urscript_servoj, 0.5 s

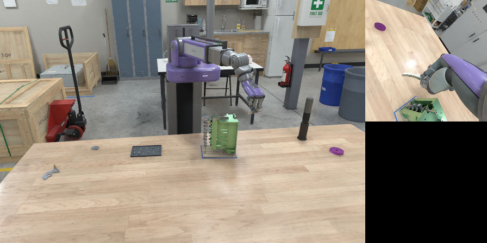R joints -18 90 102 5 -56 -12, 690 239 218, -2 -4 -100, 88 47 -3, 0, tips 15 41 122, 23 54 121, 6 55 122, -8 29 64, -17 31 57. Torso joints 679. Base. Camera 1733 -184 659, -91 8 -42, 10 100 -1
servoj([-0.3172, 1.5793, 0.102, 0.0905, -0.9773, -0.2033])
rq_move(255)
set_thumb([0.015, 0.041, 0.122])
set_index([0.023, 0.054, 0.121])
set_middle([0.006, 0.055, 0.122])
set_ring([-0.008, 0.029, 0.064])
set_little([-0.017, 0.031, 0.057])
set_torso([0.679])
set_base([0.000, 0.000, 0.0000])

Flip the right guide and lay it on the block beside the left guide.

servoj([-0.2918, 1.6311, 0.075, -0.0879, -1.0354, 0.1423])
set_thumb([0.015, 0.049, 0.119])
set_index([0.023, 0.051, 0.120])
set_middle([0.006, 0.050, 0.121])
set_ring([-0.008, 0.029, 0.063])
set_little([-0.016, 0.031, 0.058])
set_base([0.000, 0.000, -0.0001])
